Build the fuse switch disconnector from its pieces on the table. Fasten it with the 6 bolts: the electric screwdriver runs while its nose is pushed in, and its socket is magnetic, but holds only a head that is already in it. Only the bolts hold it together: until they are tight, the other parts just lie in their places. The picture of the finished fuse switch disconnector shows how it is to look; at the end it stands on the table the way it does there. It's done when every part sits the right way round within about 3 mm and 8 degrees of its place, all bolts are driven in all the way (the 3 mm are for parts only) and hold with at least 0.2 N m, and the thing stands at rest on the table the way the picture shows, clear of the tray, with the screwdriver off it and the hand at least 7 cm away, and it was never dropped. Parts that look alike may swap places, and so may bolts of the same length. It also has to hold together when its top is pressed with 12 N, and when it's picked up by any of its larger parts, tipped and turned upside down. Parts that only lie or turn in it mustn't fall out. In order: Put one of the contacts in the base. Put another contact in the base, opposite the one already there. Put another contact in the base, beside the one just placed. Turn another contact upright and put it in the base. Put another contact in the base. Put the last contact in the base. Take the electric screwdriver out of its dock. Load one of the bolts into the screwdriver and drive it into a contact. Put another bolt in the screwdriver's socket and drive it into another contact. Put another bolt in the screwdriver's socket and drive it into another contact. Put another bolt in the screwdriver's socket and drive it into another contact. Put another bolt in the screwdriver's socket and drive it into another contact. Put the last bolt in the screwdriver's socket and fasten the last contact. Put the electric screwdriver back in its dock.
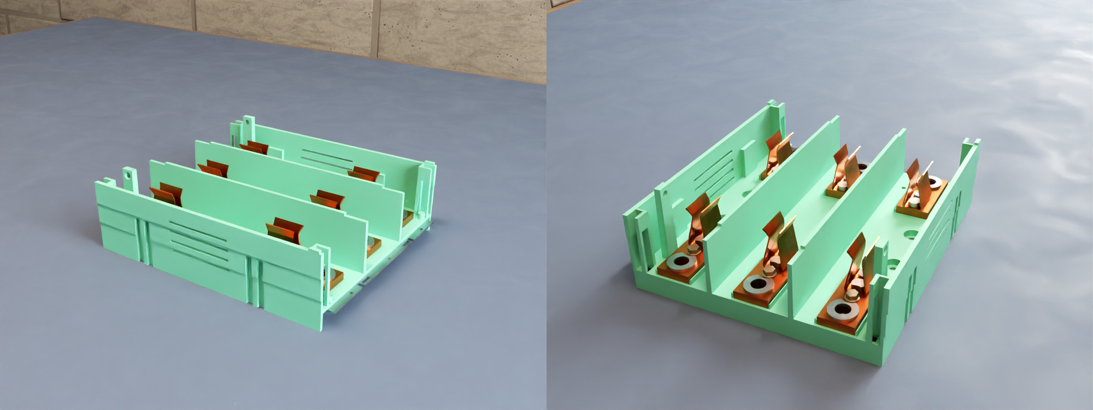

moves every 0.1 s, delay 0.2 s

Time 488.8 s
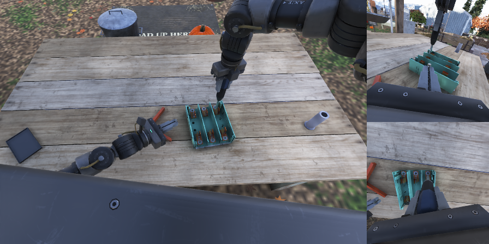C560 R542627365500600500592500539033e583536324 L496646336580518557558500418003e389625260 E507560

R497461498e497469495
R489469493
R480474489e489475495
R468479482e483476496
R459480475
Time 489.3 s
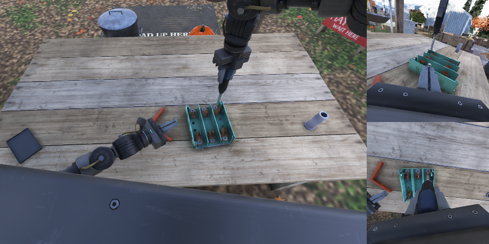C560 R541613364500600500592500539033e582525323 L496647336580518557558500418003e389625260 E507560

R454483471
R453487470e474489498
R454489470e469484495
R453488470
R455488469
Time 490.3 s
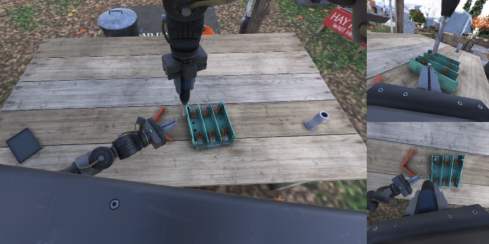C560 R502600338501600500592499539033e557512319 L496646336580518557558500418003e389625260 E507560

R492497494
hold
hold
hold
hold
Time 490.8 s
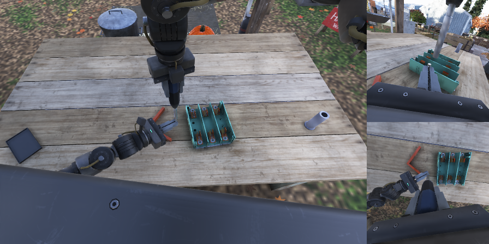C560 R495598334501600500592499539033e552511318 L496646336580518557558500418003e389625260 E507560

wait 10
R500499500
R500500502
R499501506
R499503506
R500506503
R500509500
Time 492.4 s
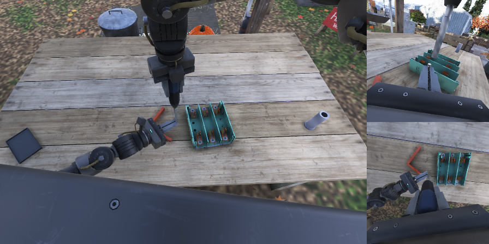C560 R495599335501600500592500539033e551512318 L496646336580518557558500418003e389625260 E507560

R501510499
R500508499
R500506500500498500500
R500503500500483500500
R500501499500462500500
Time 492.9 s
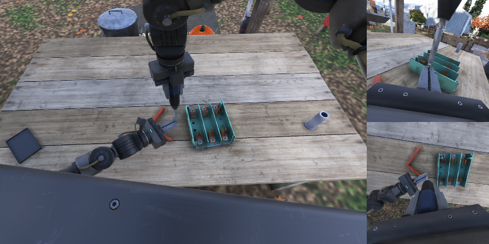C560 R495603336501600500592500539033e551515319 L496646336580518557558500418003e389625260 E507560

R500500499500449500500
R500500499500450500500
R500499499500482500500
R500499500500521500500
R500500500500549500500
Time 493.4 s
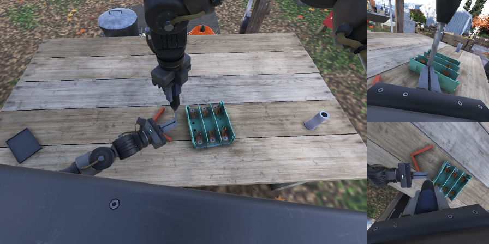C560 R495604336501600500557500582033e549512317 L496647336580518557558500418003e389625260 E507560

R501500500500557501500 L500499500
R501500500501558500500
R501500500500557500500 L500499500501500500500
R500500500500555500500
R500499499500549500500 L500499499
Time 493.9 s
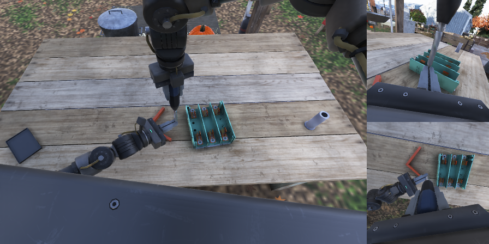C560 R495604336500600500594500533033e551517319 L496647336580518557558500418002e388625260 E507560

R500499499500525500500
R500499499500488500500
R500499500500467500500
R500499500500474500500
hold
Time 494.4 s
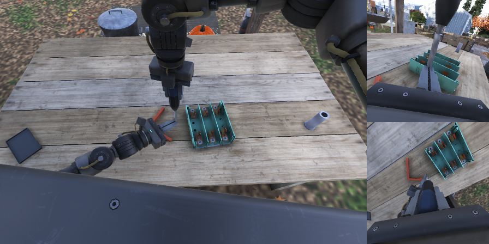C560 R495605336501600500598499481033e552521321 L496646336580518557558500418003e388625260 E507560

hold
hold
Re503511504
hold
hold
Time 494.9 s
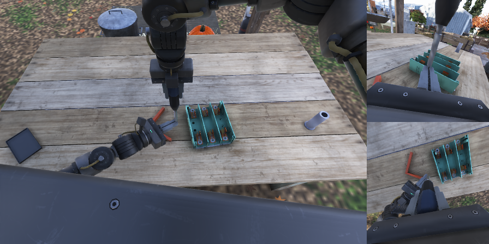C560 R495605336501600499600499504033e551520320 L496646336580518557558500418002e388625260 E507560

hold
hold
hold
hold
hold
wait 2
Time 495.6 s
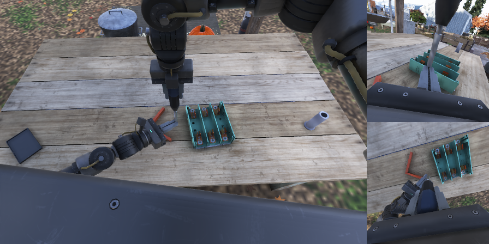C560 R495605336501600500600499504033e552523321 L496647336580518557558500418002e389625260 E507560

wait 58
L500500500500500500514
L500500500500500500512
hold
hold
hold
L496499497
L491497493
R505499498e505495499 L478497488499500501500
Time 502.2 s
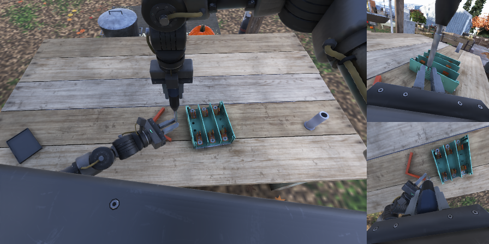C560 R495605336501600500600499504033e552523321 L496647336580518557558500418014e389625260 E507560

R511499497e511489499 L465496486499500501540
R526498497e524480497 L451496487498500504540
R539497496e534472495 L445495489496500506540
R553498495e546475494 L443496492494500509538
R558498493 L444496494492500511500
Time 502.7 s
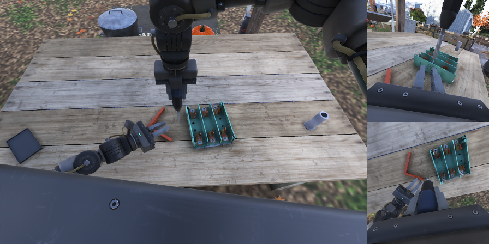C560 R499605335501600500600499504033e556520321 L483646331580520557558500418022e378618256 E507560

R561501492 L443498496491500513500
R561503492 L442501496490500514500
R562504492e558499491 L440503497490500514500
R561504491 L441504497490500514500
R553508492 L439503497490500514500
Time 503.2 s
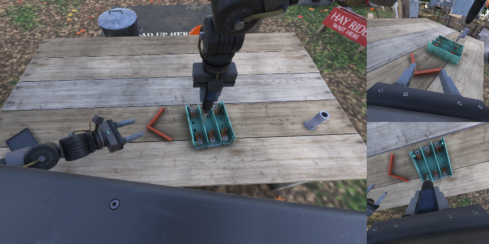C560 R523605333500600500600500504033e581513319 L458644328575539553558500418060e356591257 E507560

R541514493 L439502495490500515500
R524520496 L438501496490500515500
R510524499e507516502 L440502498490500514500
R501522500 L439502497490500514500
R499516500 L437501496490500514500
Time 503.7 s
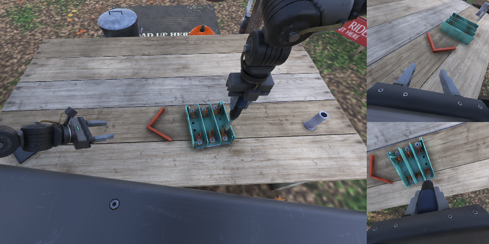C560 R548612330500600500600500503033e601517315 L426645326561566544558500418060e346562261 E507560

R500507500 L437500494490500515500
L440500494490500514500
L440500495490500515500
L440500495490501514500
L439500496490501515500
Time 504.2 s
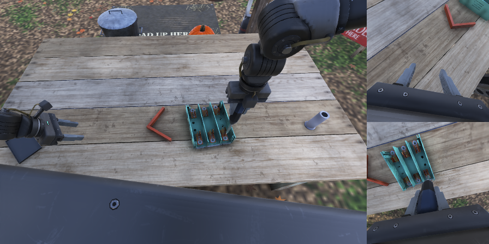C560 R549618330501600500600499504033e601521316 L397645324544585531558500418060e346541264 E507560

L437500497490500515500
L438500498490500515500
L439501497490500514500e499513502
L444502497491500513500
L449503497492500512500
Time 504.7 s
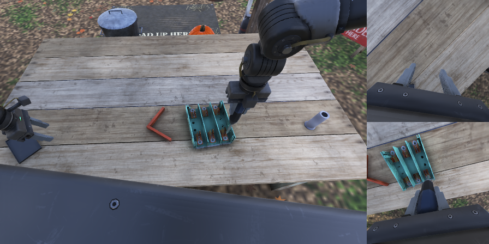C560 R549618330501600500600499504033e601521316 L368645322522596516558500418060e347535266 E507560

L450503497493500511500e497548491
L448502494494500509500
L449502493495500506500
L455501494496500504500e503525505
Re499498500 L467501497
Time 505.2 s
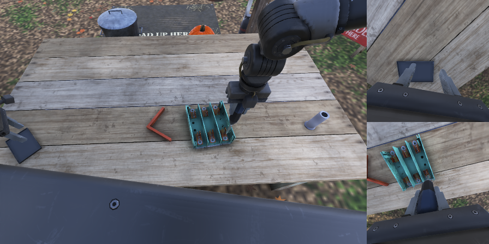C560 R549618330501600500600499504033e601521316 L342646321504600504558500418060e346551264 E507560

L477500499
L486499499
R500500499
L497500500500500501500
hold
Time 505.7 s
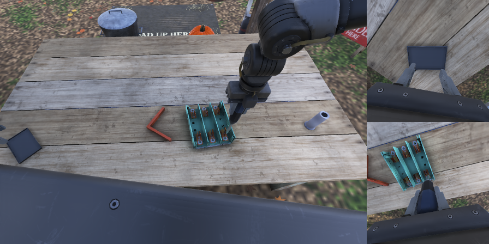C560 R549618330501600500600499504033e601521316 L327646319501600500558499418060e347559266 E507560

hold
hold
hold
hold
hold
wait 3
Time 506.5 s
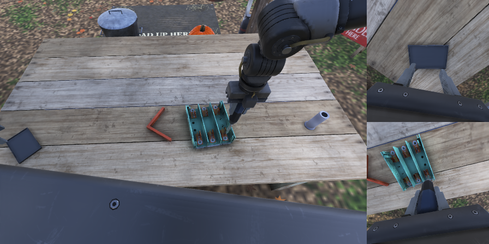C560 R549618330501600500600499504033e601521316 L326646319500600500558500418060e347559267 E507560

hold
hold
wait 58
R499499499
R497500498
R496502498
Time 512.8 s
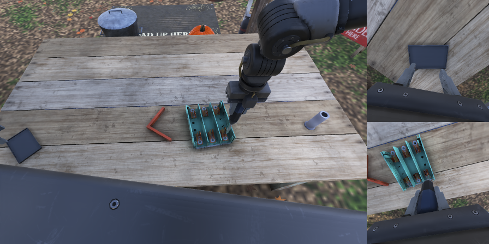C560 R549618330501600500600499504033e601521316 L326646319500600500558500418060e347559267 E507560

R498504499
R500506500
R501508501
R501508501
R500507500
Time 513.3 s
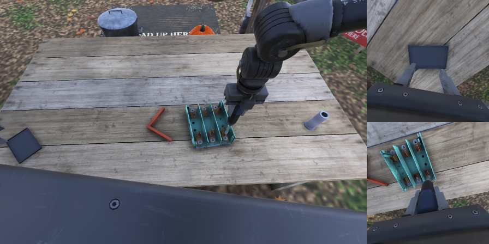C560 R548621329501600500600499504033e600523317 L326646319501600500558500418060e348559267 E507560

R499504499
R498501499
R499500500
R501499501
hold
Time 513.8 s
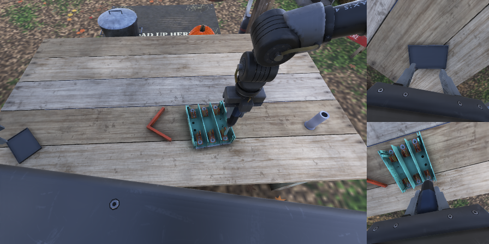C560 R548623330501600500600499504033e600525318 L326646319500600500558500418060e348559267 E507560

R499499501
R498500500
R500500499
hold
hold
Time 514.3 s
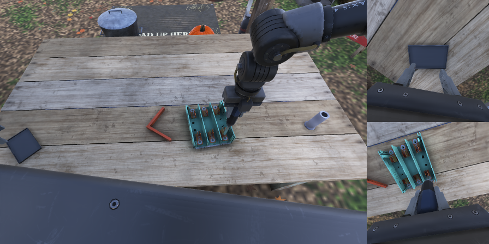C560 R547624330501600500600499504033e599525318 L326646319500600500558500418060e347559267 E507560

hold
hold
hold
Re513534502
R500501499
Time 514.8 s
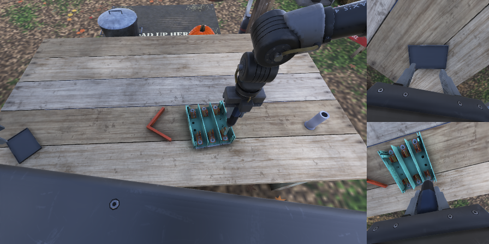C560 R548624330500600500600500504033e600526318 L326646319500600500558500418060e347559267 E507560

R501505499
R501506500
R500503500
hold
hold
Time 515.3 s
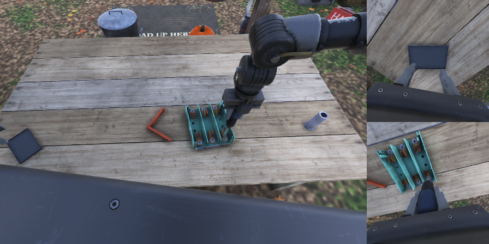C560 R548626330500600500600500504033e603536319 L326647319500600500558500418060e347560267 E507560

hold
hold
R500501499
R500502499
R500503499
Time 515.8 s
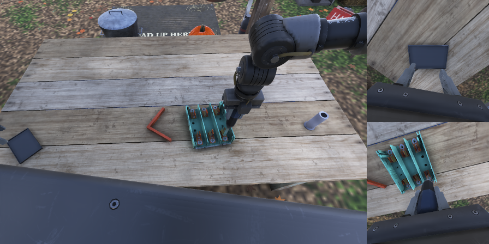C560 R548626330501600500600499504033e603536319 L326647319500600500558500418060e347560267 E507560

R500503500
R500503500
R500503500
R500504500
hold
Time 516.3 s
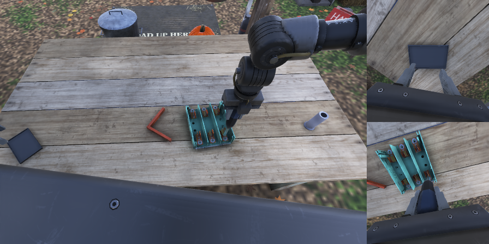C560 R548627330501600500600499504033e603537319 L326647319500600500558500418060e348560267 E507560

hold
hold
R501503500
R501504499
hold
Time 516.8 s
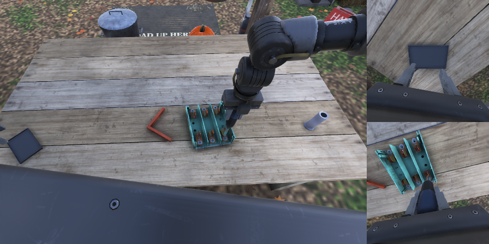C560 R548627330501600500600499504033e602537319 L326647319501600500558500418060e348560267 E507560

hold
R500503500
hold
R500504500
hold
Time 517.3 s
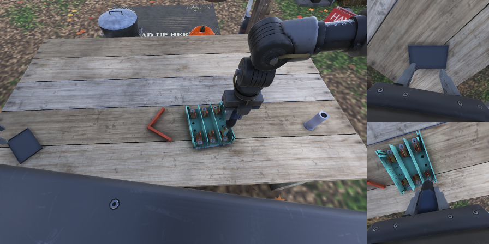C560 R548628330501600500600499504033e603537319 L326647319501600500558500418060e348560267 E507560

hold
hold
hold
hold
R500504500
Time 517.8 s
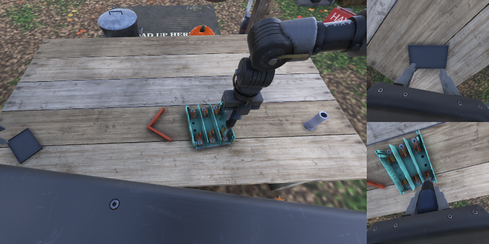C560 R548628330501600500600499504033e603538319 L326647319501600500558500418060e348560267 E507560

hold
hold
hold
hold
R501504500
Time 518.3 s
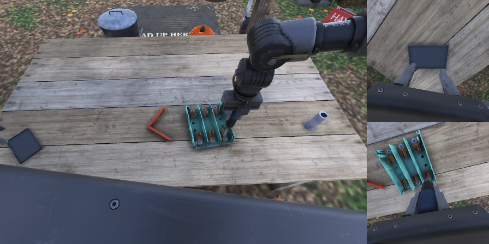C560 R548628330501600500600499504033e602538319 L326647319501600500558500418060e348560267 E507560

hold
hold
hold
hold
hold
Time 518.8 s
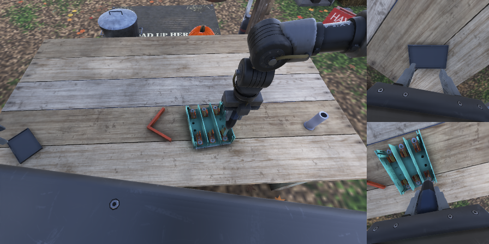C560 R548628330501600500600499504033e603538319 L326647319501600500558500418060e348560267 E507560

R500504499
hold
hold
hold
hold
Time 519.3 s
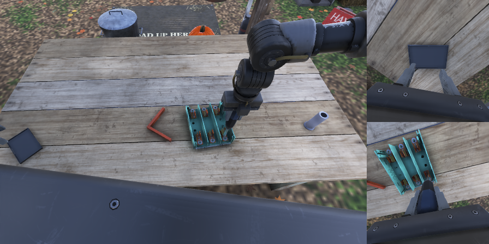C560 R548629330501600500600499504033e603538319 L326647319501600500558500418060e348560267 E507560

R500504500
hold
hold
hold
hold
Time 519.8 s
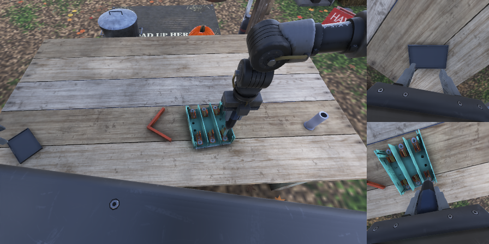C560 R548629330501600500600499504033e602538320 L326647319501600500558500418060e348560267 E507560

hold
hold
hold
hold
hold
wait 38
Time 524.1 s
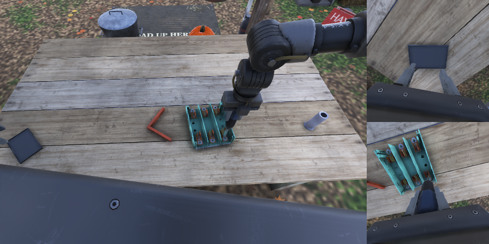C560 R548629330501600500600499504033e603538319 L326647319501600500558500418060e348560267 E507560

hold
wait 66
R500501500
R500495499
R500484499e500479497
R500470499e498460494
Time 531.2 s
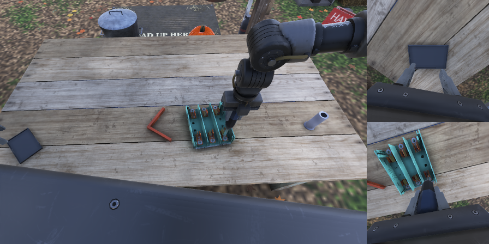C560 R548628330501600500600499504033e603538319 L326647319501600500558500418060e348560267 E507560

R502462500e499452491
R504463500
R514475500
R528484503
R543490506
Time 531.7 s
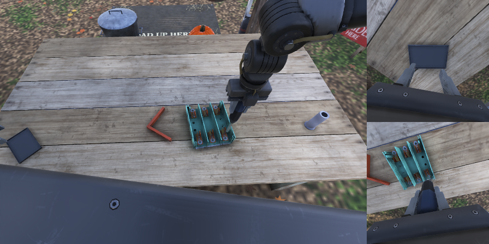C560 R549616330501600500600499504033e603523317 L326646319500600500558500418060e348559267 E507560

R552491508e540494476
R557490509
R557490509
R557492508
R556493507e533497472
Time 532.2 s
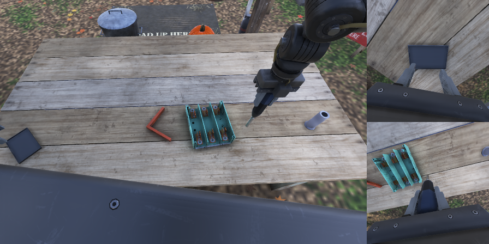C560 R571609333500600500600500504033e618519307 L326646319500600500558500418060e347559267 E507560

R557493506
R558492506
R560491508
R561492510e519499478
R561493511
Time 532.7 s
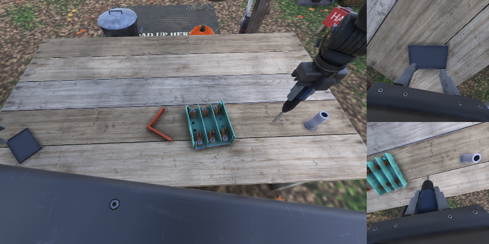C560 R598607337500600500600500504033e634519294 L326646319501600500558500418060e347559267 E507560

R560494510
R560494509
R558493509
R558492509
R555491509e498497501
